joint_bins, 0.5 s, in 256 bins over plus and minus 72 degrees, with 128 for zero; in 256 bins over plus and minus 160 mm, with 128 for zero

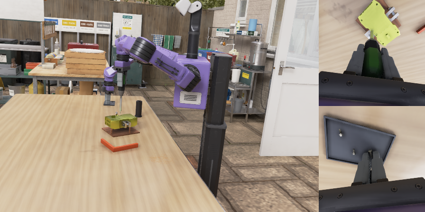R joints 115 31 17 68 -19 -58 -19, 598 -388 777, 4 3 -100, -58 81 0, 8. L joints 124 39 76 113 -29 -106 89, 412 98 1017, 0 0 -100, 26 97 0, 32. Torso joints 678. Base. Camera 132 1656 1320, 4 -97 -25, -100 -6 7

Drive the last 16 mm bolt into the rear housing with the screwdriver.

128 128 128 128 128 128 128 24 128 128 128 128 128 128 128 71 128 128 128 128
